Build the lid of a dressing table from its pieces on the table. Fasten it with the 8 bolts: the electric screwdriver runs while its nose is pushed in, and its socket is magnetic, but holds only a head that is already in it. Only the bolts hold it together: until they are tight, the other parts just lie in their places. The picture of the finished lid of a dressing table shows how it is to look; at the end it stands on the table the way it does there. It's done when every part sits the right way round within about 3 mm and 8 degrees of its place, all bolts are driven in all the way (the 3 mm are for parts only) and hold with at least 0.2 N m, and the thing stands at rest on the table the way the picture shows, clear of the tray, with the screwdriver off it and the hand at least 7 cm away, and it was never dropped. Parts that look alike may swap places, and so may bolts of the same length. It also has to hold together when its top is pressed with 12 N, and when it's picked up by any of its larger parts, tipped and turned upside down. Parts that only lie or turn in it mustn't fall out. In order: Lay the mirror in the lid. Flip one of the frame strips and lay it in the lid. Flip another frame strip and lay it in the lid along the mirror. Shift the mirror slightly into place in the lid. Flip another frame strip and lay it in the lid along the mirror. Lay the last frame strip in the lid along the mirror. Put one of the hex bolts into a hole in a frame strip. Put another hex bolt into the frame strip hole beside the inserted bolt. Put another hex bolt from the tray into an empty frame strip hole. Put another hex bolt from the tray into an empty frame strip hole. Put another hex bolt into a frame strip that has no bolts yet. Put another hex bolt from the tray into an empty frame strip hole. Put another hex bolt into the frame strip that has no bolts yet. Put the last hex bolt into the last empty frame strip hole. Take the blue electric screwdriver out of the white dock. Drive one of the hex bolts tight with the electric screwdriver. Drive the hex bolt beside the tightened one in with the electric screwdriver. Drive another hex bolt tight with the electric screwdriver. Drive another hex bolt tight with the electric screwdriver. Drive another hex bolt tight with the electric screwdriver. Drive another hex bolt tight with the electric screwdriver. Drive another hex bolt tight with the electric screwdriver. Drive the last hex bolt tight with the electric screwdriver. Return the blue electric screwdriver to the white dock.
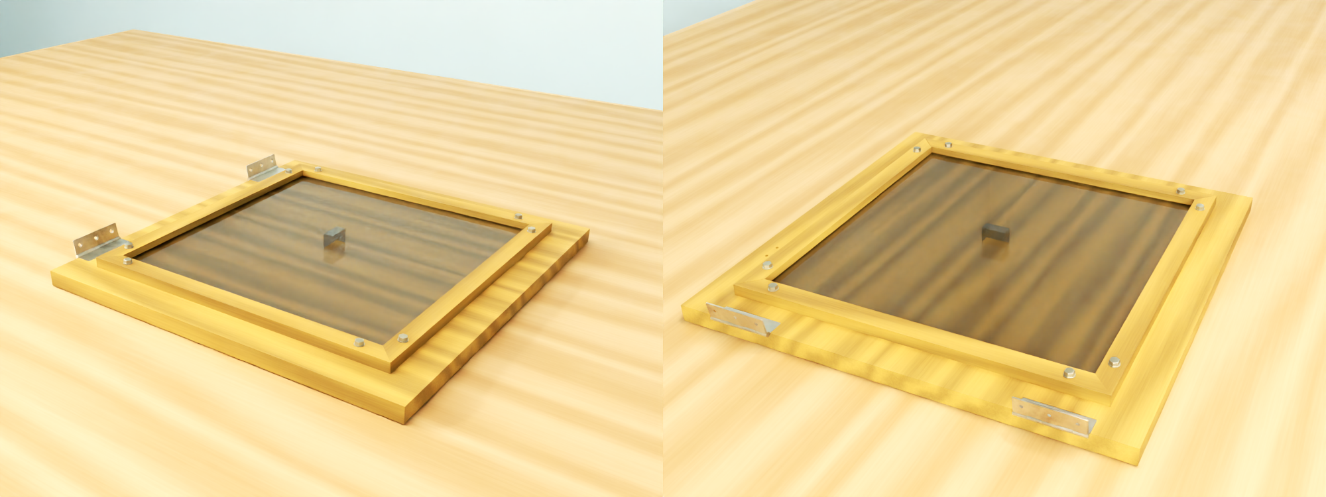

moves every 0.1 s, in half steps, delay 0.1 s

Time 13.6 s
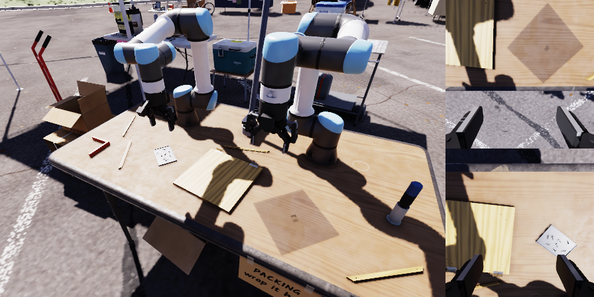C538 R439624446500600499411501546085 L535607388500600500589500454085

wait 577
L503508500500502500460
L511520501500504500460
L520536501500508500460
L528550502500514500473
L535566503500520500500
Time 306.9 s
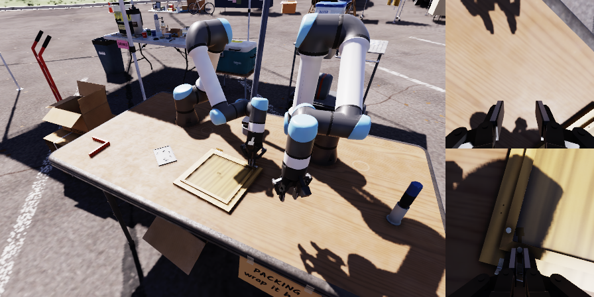C538 R532686462488593465405500532006 L556661387500600500402500480040

hold
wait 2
R500500500500500500515
R500500500500498500505
hold
hold
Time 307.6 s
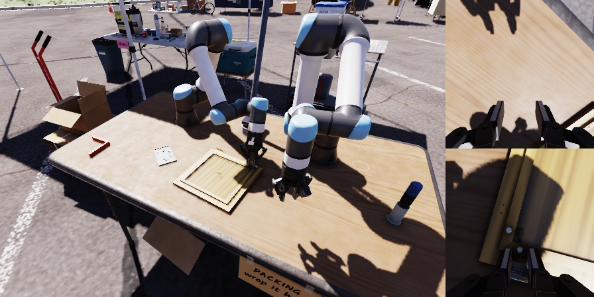C538 R532686462488593465405500532011 L556661387500600500402500480040

R500490500
R500476500
R490462504503500497500
R473454508510502496500
R448460517517502495500
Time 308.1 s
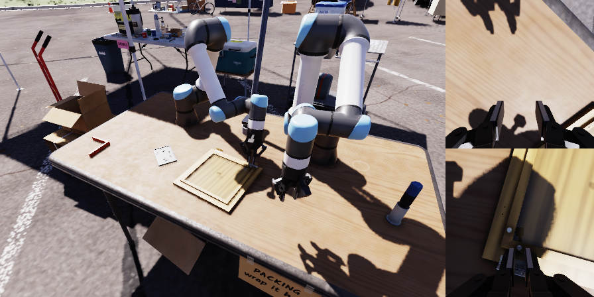C538 R531682463489593466405501532012 L556661387500600500402500480040

R421478525523500493500
R403490530527500492500
R400496533532500490500
R399498531533500489500
R401498530535500488500
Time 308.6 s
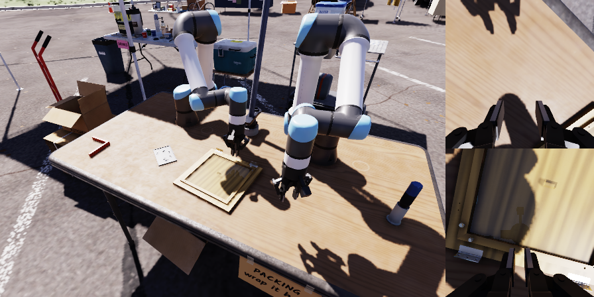C538 R510675469496599486405501532012 L556661387500600500402500480040

R401496530537500488500
R403496530537500491500
R406498527537500491500
R405498526537500488500
R408498526536500489500
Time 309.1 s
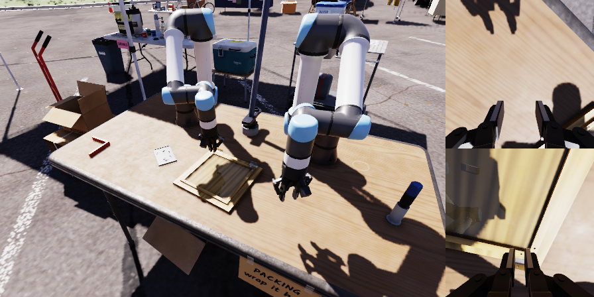C538 R483675478507598518405501532012 L556661387500600500402500480040

R407498525537500491500
R407500525539500489500
R405502526539500489500
R404502527537500491500
R404504527537498491500
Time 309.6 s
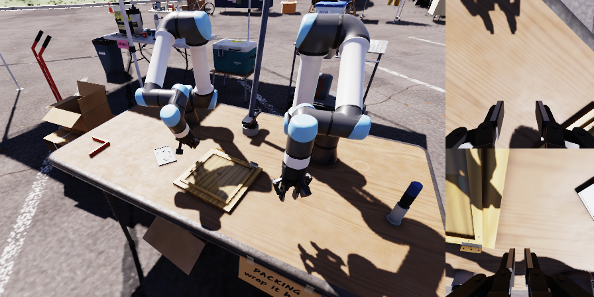C538 R458675485518585549406501533012 L556661387500600500402500480040

R401504527536498489500
R396502528536498489500
R398502530535498491500
R399506531532498490500
R412516528526498493500
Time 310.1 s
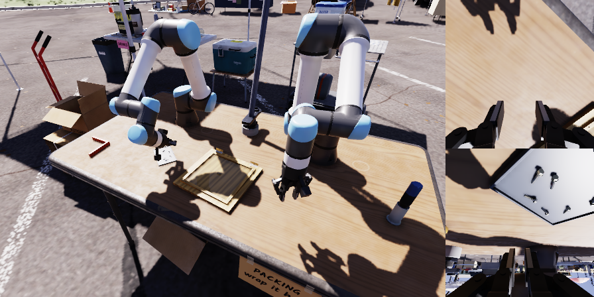C538 R431675493526563573406501533012 L556661387500600500402500480040

R438532518520498495500
R464540511513498496500
R486538505
R496530501
R500524500501500501500
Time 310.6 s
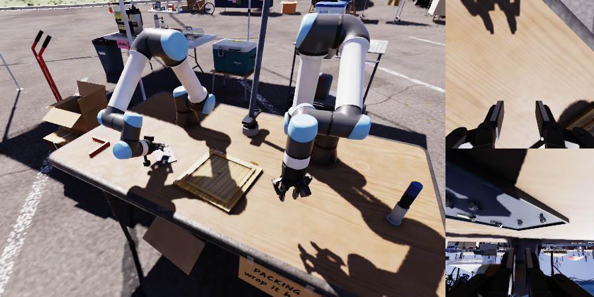C538 R416683497529550581406501533012 L556661387500600500402500480040

R500516500501500501500
R500510500
hold
hold
hold
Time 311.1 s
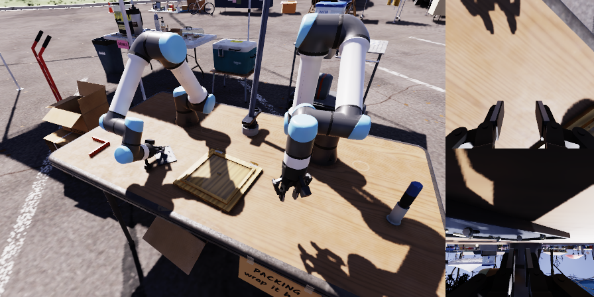C538 R416687497528550582406500533012 L556661387500600500402500480040

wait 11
R500502500
R501506501500498500500
R501510501
R500510500500498500500
R500510500
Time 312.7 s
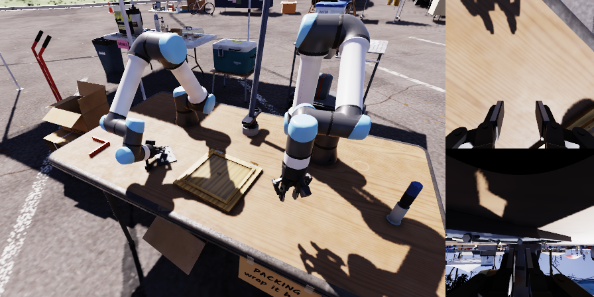C538 R416688497528550582405500532012 L556661387500600500402500480040

R500510500
R500508500
R500506500
R500504500
R500504500
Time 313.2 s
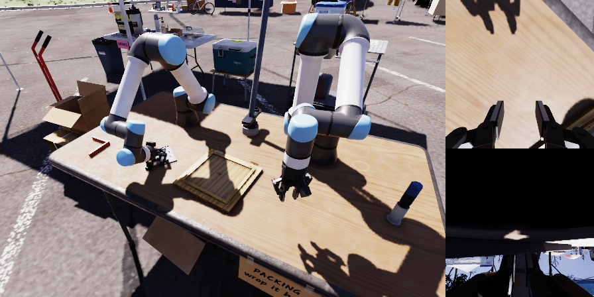C538 R416690497527550582405500531012 L556661387500600500402500480040

R500504500500500500494
hold
hold
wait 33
R501498501
R501484501
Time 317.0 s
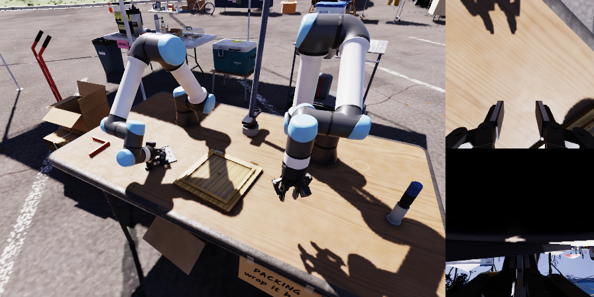C538 R416690497527549583405500531006 L556661387500600500402500480040

R503466497496502501500
R512450487491506502500
R529448469487510504500
R550462447481516509500
R565478434477520510500
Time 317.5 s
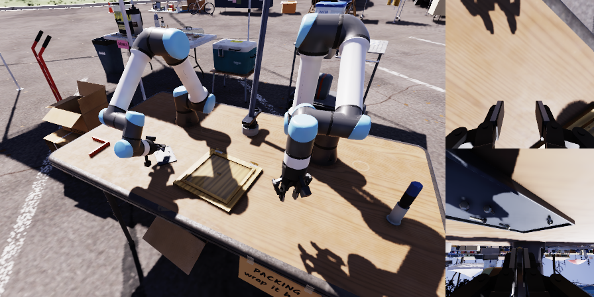C538 R419681494530555578406500535006 L556661387500600500402500480040

R568488431475520511500
R565494434474522513500
R562494437472524514500
R560494441474524513500
R560492444474522516500
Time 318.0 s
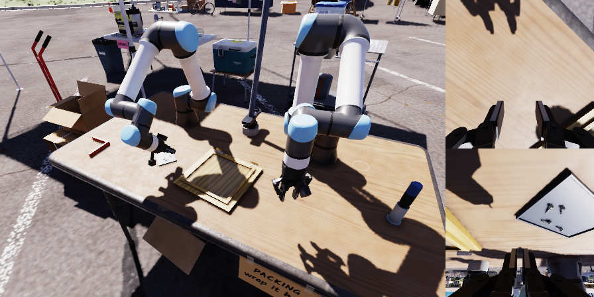C538 R437677476534575557415499552006 L556661387500600500402500480040

R558494445475522517500
R558494445476524519500
R557494446476524519500
R557494449475522520500
R557496449476522521500
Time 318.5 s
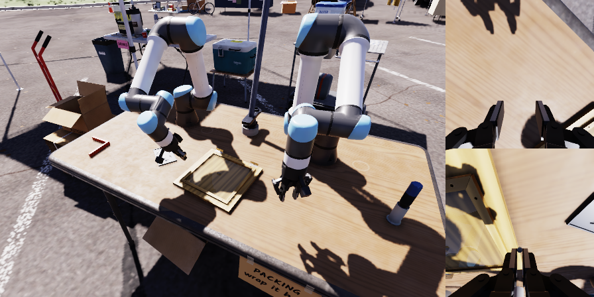C538 R453675461530590532427500569006 L556661387500600500402500480040

R558496448479522522500
R560498447480522523500
R560498447482522524500
R561498445482522524500
R563496444482522524500
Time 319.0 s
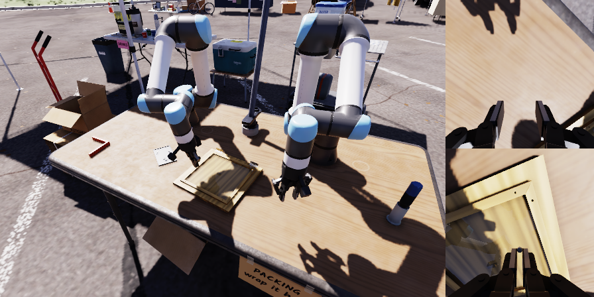C538 R469673447514598511443499582006 L556661387500600500402500480040

R564498443483522526500
R566498438484522527500
R566500436487522528500
R569500433487522528500
R572502430487522528500
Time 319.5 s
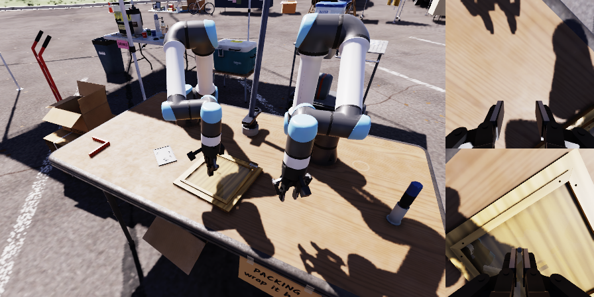C538 R487672431490599497461499592006 L556660387500600500402500480040

R573502429489520526500
R569508433492516524500
R549520450495512518500
R533532468498508513500
R515534484497504505500
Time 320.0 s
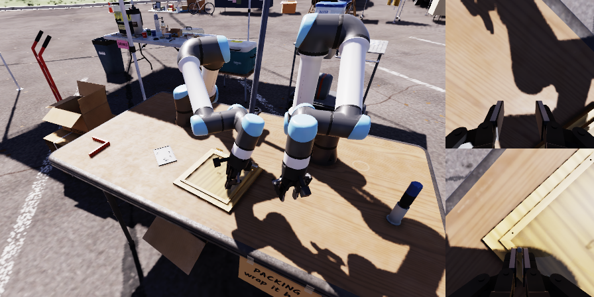C538 R505674413468594493478499598006 L556661387500600500402500480040

R506532495497502503500
R501524499
R500516500
R499510501
hold
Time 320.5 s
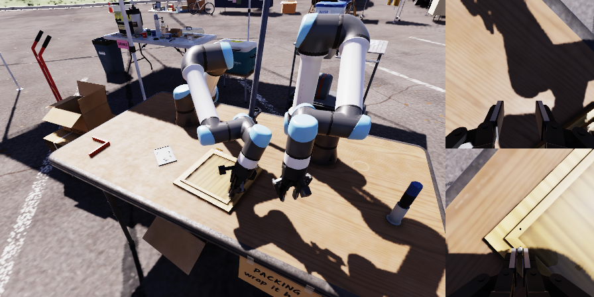C538 R507681411464593493480500598006 L556661387500600500402500480040

R500502500
hold
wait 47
R501502501
R503506500
R503508500
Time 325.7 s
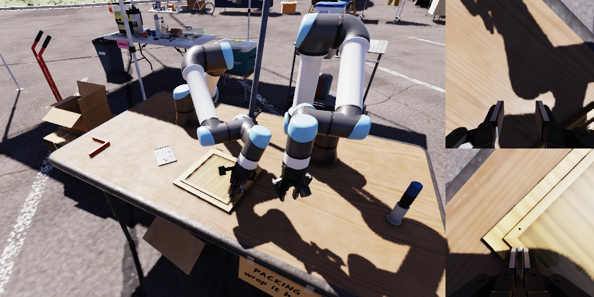C538 R507682411465593493480500598006 L556661387500600500402500480040

R501508501
hold
R500504500
R500504500
R500504500
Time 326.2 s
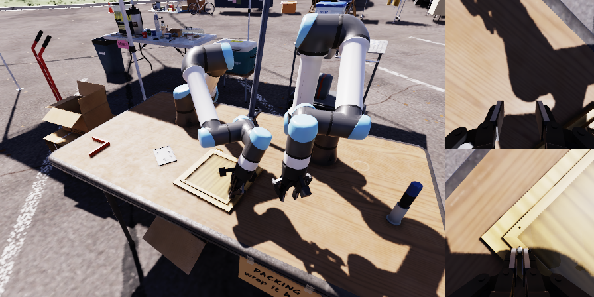C538 R507684411465593493480500598006 L556661387500600500402500480040

R500502500
R501502499
hold
R500500500
R499500501
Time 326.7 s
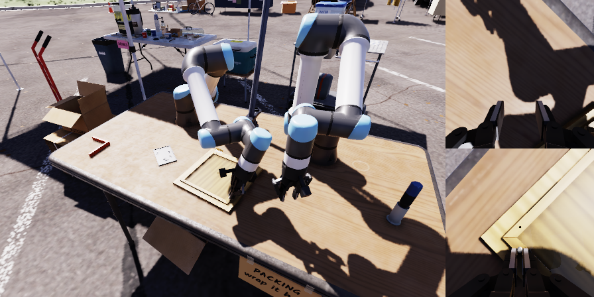C538 R508685411464593493480500598006 L556661387500600500402500480040

hold
R497502500
R499502499
hold
R500502500
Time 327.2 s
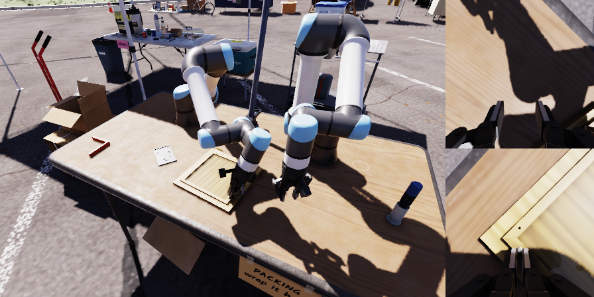C538 R507685411465593493480500598006 L556661387500600500402500480040

R500504500
hold
R500502500
hold
hold
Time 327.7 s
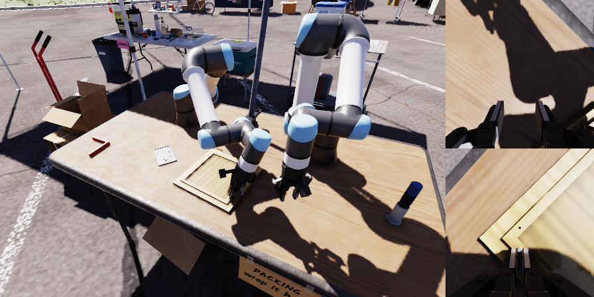C538 R507686411465593493480500598006 L556661387500600500402500480040

hold
hold
hold
hold
hold
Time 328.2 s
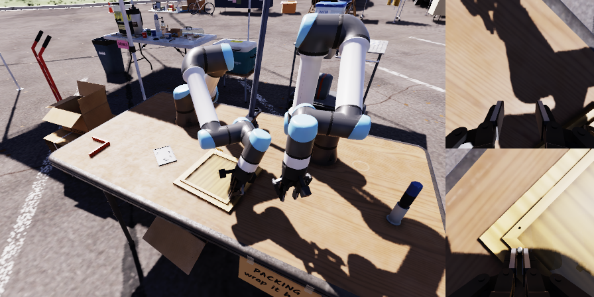C538 R507686411465593493480500598006 L556661387500600500402500480040

hold
hold
hold
hold
hold
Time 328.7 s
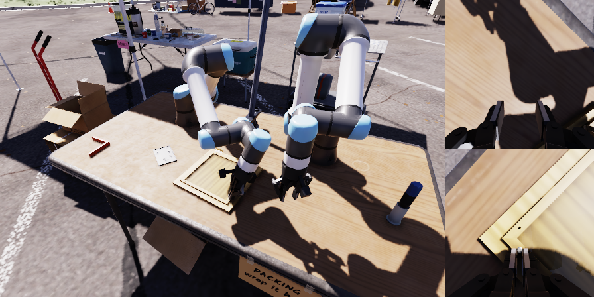C538 R507686411465593493480500598006 L556661387500600500402500480040

hold
hold
hold
hold
hold
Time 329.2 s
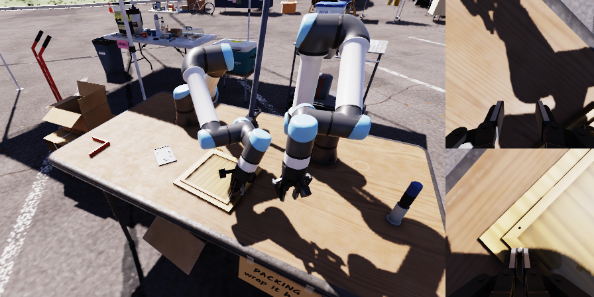C538 R507686411465593493480500598006 L556661387500600500402500480040

hold
hold
hold
hold
hold
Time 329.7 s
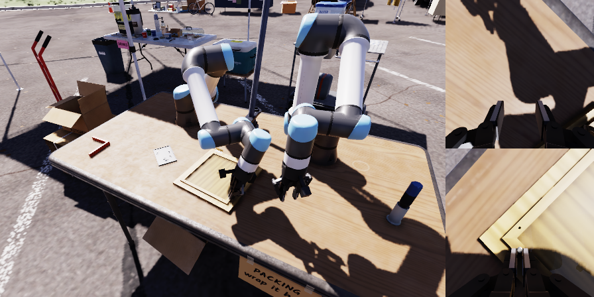C538 R507686411465593493480500598006 L556661387500600500402500480040

hold
hold
hold
hold
hold
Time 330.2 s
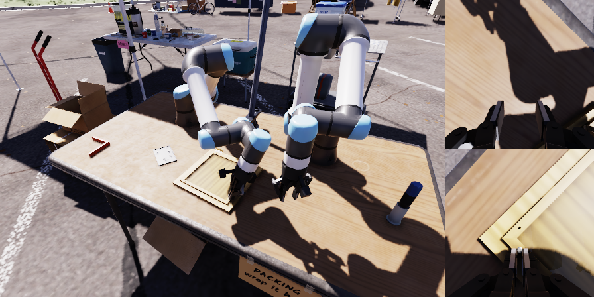C538 R507686411465593493480500598006 L556661387500600500402500480040

hold
hold
hold
hold
hold
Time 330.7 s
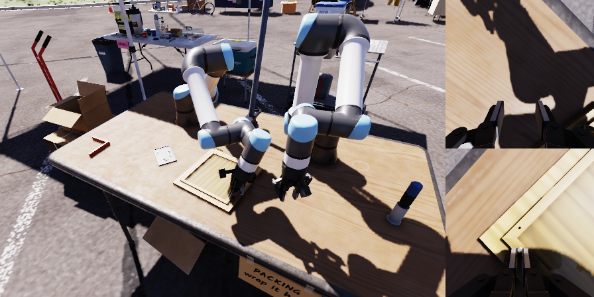C538 R507686411465593493480500598006 L556661387500600500402500480040

hold
hold
hold
hold
hold
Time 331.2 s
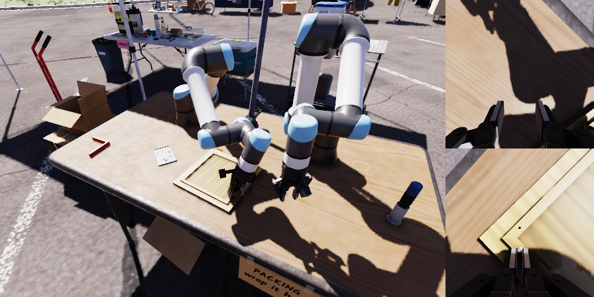C538 R507686411465593493480500598006 L556661387500600500402500480040

hold
hold
R500500500500500500506
hold
R500498500
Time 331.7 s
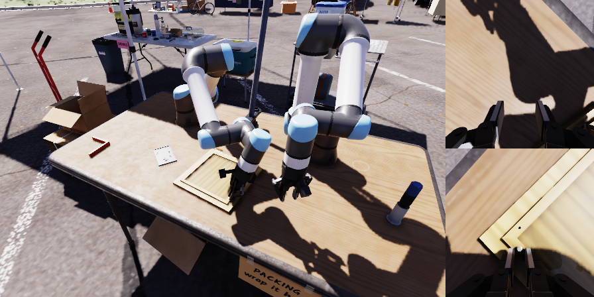C538 R507686411465593493480500598012 L556661387500600500402500480040

R501484501
R498468504
R486456515502504493500
R470456527504510486500
R452468546504516478500
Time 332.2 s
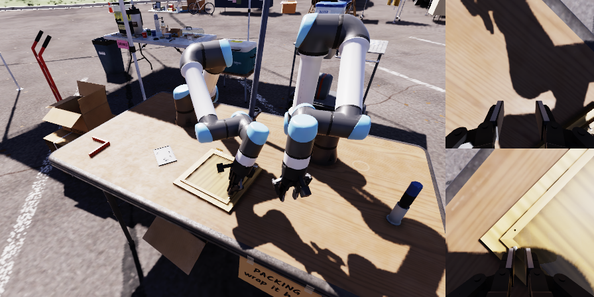C538 R505678414468594494482500598012 L556661387500600500402500480040

R437486562504518472500
R430494566503520468500
R436498563503520468500
R439498560503520468500
R442498558502520469500 L500500500
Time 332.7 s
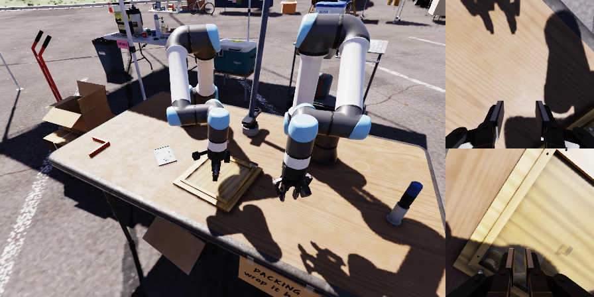C538 R488675430494600500500500600012 L556661387500600500402500480040

R443498554499520469500
R443500554499520469500
R445500552499520469500
R445500549496520469500
R445500549495520470500
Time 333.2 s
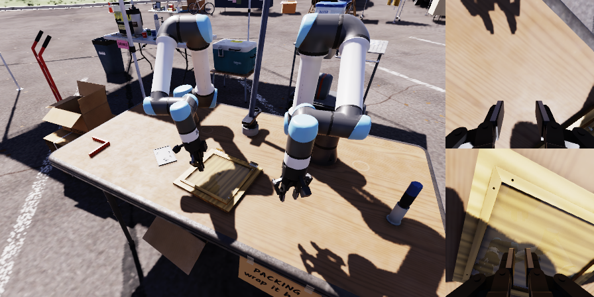C538 R473674444523597496519500598012 L557661387500600500402500480040

R445500552495520470500
R445498552492520470500
R445500552490520471500
R445500552490518471500
R443502556490518471500
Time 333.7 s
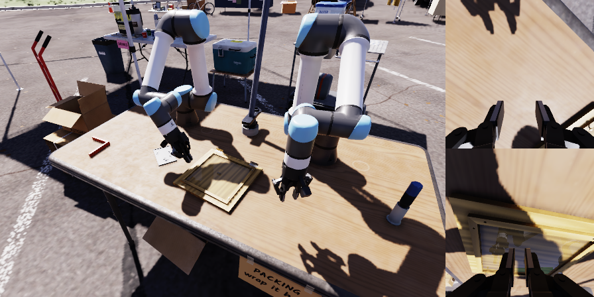C538 R457674459547586481537500593012 L557661387500600500402500480040

R442502558489520472500
R440504559487520474500
R439504560486518472500
R437504565484518474500
R432506569486518475500
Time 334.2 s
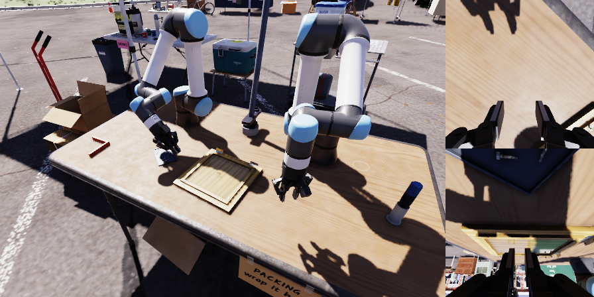C538 R440674476562567460554501584012 L556661387500600500402500480040

R432512569486518478500
R450524553488514481500
R470538535492508488500
R486540518497502494500
R495536507500500497500
